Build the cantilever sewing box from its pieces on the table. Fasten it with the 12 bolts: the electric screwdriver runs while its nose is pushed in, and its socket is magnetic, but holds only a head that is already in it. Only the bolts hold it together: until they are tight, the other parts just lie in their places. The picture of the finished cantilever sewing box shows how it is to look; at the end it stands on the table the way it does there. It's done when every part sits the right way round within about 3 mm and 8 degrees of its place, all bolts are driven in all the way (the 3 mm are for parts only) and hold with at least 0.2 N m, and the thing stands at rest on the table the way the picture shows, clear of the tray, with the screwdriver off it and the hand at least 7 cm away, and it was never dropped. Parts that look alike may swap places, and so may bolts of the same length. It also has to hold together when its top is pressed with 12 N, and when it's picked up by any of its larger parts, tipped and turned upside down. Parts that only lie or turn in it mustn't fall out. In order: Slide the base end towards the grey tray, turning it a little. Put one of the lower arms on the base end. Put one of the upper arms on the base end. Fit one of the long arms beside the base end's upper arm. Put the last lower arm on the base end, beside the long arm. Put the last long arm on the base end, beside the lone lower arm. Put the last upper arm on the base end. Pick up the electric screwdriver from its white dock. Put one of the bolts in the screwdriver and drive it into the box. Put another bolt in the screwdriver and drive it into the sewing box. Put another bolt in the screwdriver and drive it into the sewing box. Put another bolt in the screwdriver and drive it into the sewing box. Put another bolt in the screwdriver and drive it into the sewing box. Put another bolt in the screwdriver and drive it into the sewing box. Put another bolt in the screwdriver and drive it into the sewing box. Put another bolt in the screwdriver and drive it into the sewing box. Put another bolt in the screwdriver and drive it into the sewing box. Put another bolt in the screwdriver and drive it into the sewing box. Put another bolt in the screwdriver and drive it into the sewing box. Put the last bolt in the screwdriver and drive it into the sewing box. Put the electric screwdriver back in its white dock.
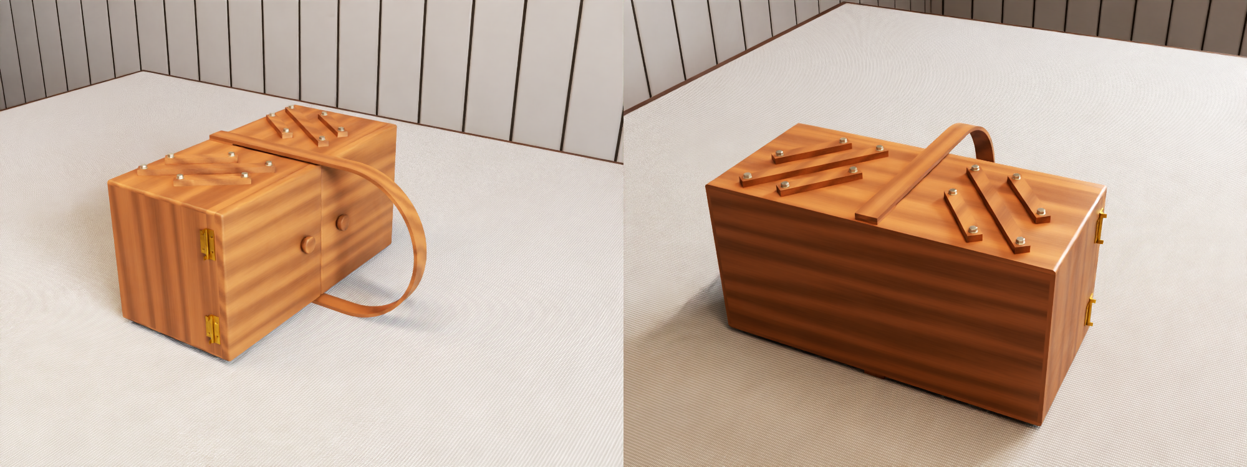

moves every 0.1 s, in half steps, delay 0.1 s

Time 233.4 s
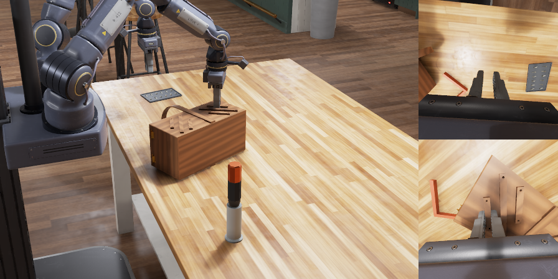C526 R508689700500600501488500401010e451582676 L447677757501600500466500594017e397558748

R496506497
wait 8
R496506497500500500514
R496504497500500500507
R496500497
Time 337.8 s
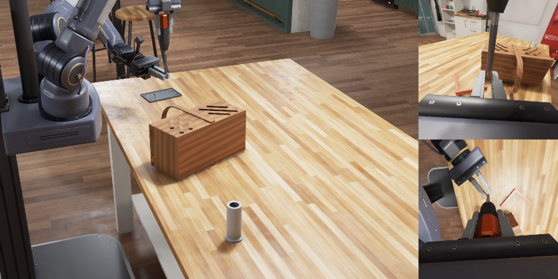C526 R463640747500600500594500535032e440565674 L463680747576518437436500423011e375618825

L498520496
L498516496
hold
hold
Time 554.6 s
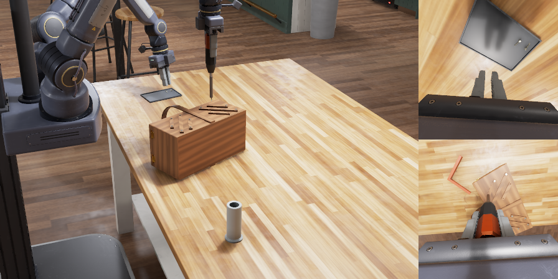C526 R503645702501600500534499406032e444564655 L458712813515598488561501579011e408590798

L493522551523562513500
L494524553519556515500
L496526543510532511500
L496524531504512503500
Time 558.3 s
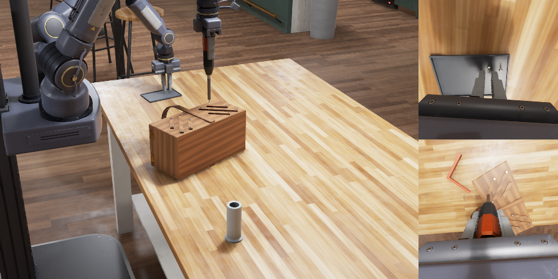C526 R501646701501600500534500406032e443563654 L456723828501600500591499542011e416603801

R497500499 L498504496
L498504496
L497502499
L497502499
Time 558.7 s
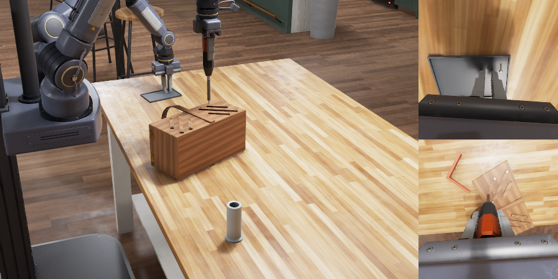C526 R501647702501600500534499406032e443563654 L456725828501600500591499542011e416604801

L497504499
L497506499
L499504498
L499502498
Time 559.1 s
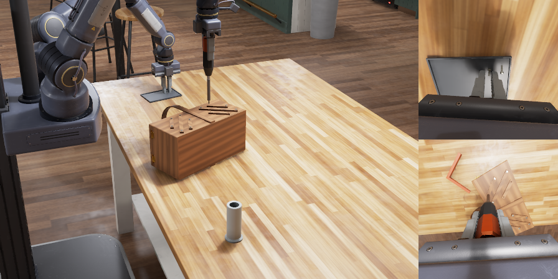C526 R501647702501600500534500406032e443563654 L456726828501600500591499542011e416605802

hold
R499498498
hold
hold
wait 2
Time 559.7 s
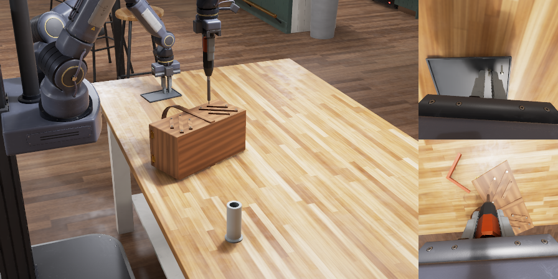C526 R501647702501600500534500406032e443563654 L456726828501600500591499542011e416605802

L499502498502502499489
hold
L499502498500500500500
R497498499
hold
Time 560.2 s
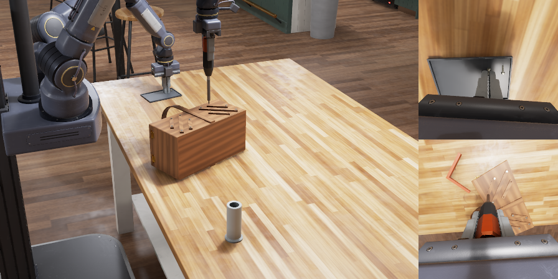C526 R501647701501600500534500406032e443563654 L456726828500600500591500541002e416605802

hold
hold
R499498498
R499500498
R497502499
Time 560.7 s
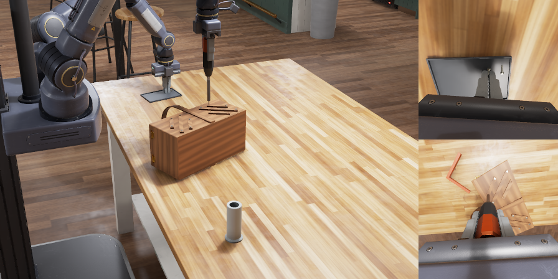C526 R501647702501600500534500406032e443563654 L456726828500600500591500541002e416605802

R497502499
R499502498
hold
R499500498
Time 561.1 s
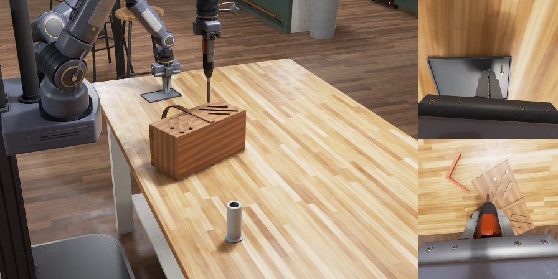C526 R501649701500600500534500406032e443563655 L456726828500600500591500541002e416605802

R497502499
R497502499
R497500499
hold
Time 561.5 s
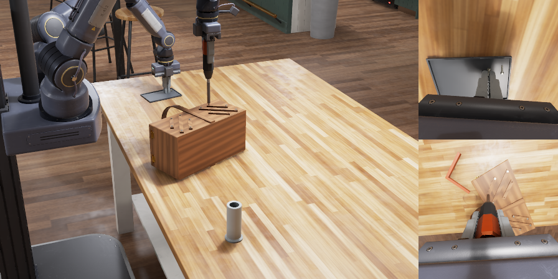C526 R501649702501600500534500406032e444564655 L456726828500600500591500541002e416605802

hold
R499498498
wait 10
R497498499 L500490496
R497502499 L500476491499496498500
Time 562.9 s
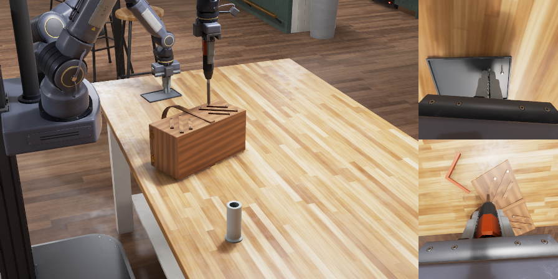C526 R501650702500600500534500406032e444564655 L456726828500600500591500541002e416605802

R496504497 L500466482495476494500
R498506496 L502468474486452487500
R499506498 L505472466481438485500e476474506
R499508498 L504474460476436485500
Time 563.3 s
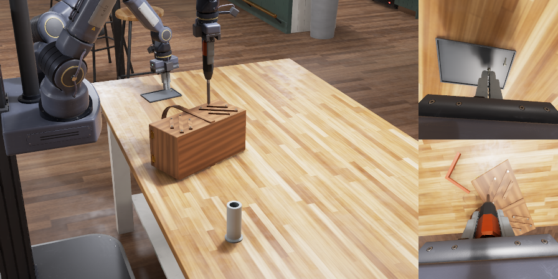C526 R501650702501600500534500406032e444564655 L456720824508600494578497563002e413599801

L506474456473436487500
L507474453470434491500
R496506497 L508474451467434493500
L507474449466438495500
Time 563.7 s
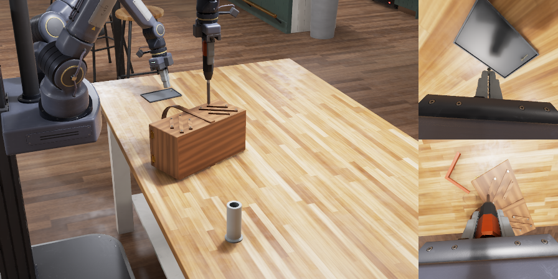C526 R501650702501600500534499406032e444564655 L458714814523596482537509592002e407594803

R497508499 L506474447464438496500
L506476447462440497500
R499508498 L503476446459442499500e474496511
L503474446456444503500
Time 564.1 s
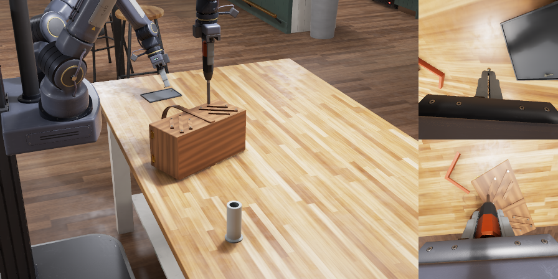C526 R501651702501600499534499406032e444564655 L460709803537588470492536593002e400591806

R498508496 L503474446454444504500
L504472444453446505500
R497508499 L504474444452450507500
R499510498 L504474444448452509500
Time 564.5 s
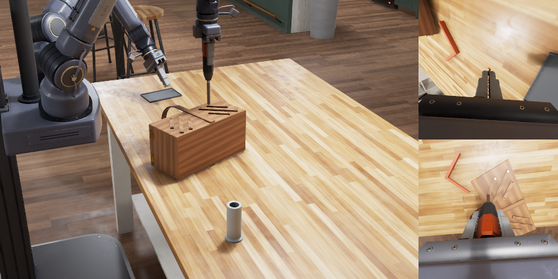C526 R501651702501600500534499406032e444564655 L461704791550576459455563563002e394591808

L502474444447454510500
L502472444445456511500
L502472444441458513500
L502472444440462516500
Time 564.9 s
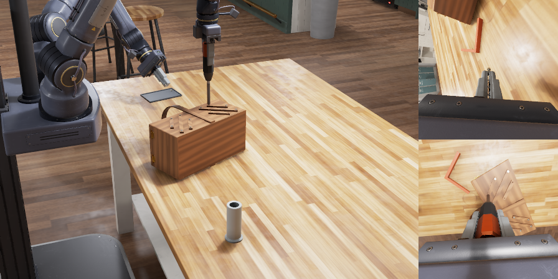C526 R501651702501600499534499406032e444564655 L461698779560562450435575514002e389593812

R496508497 L502474444440464516500
L502476444439466517500
L503476446437470517500
L504476448438474519500
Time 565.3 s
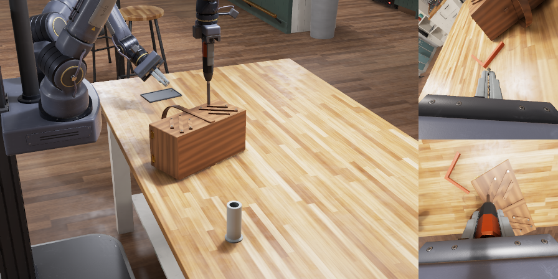C526 R501651702501600500534499406032e444564655 L462693767569544442429559461002e387598815

L503474449436476520500
L501476450434478521500
L501476450438484519500
L501474450448488516500
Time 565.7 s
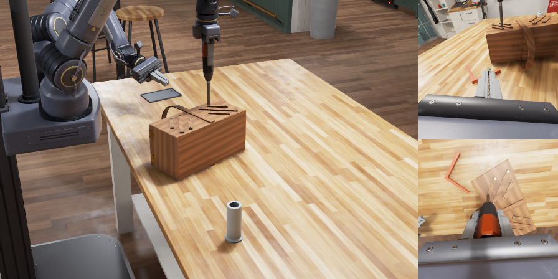C526 R501651702501600500534499406032e444564655 L463688756574526438433520428002e387606819

L501474454467492511500
L500478462487498505500
L499488476
hold
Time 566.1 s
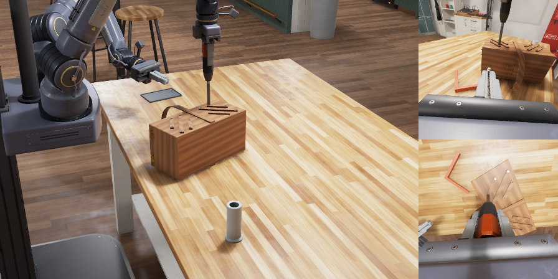C526 R501651702501600500534499406032e444564655 L463684747575517437436499423002e389611820

hold
hold
hold
hold
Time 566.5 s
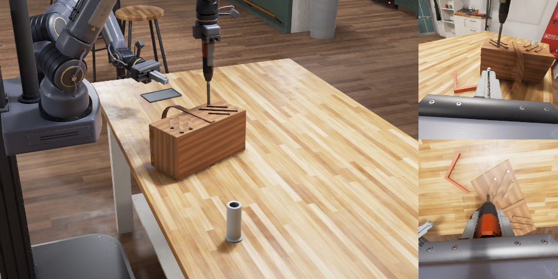C526 R501651702501600500534499406032e444564655 L463684746575517437436500423002e389611820

hold
hold
hold
hold
